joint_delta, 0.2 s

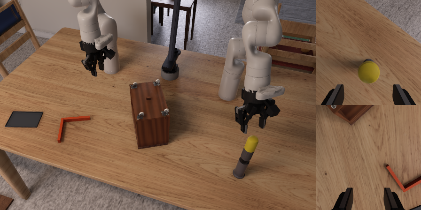R joints -33 18 -68 104 18 70 39, 379 -210 271, 0 0 -100, 98 -18 0, 40. L joints -17 11 -12 104 15 51 139, 491 430 274, 23 18 -95, 62 -78 0, 62. Camera 1150 309 967, -67 -22 -71, -32 95 1

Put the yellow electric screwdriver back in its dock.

done
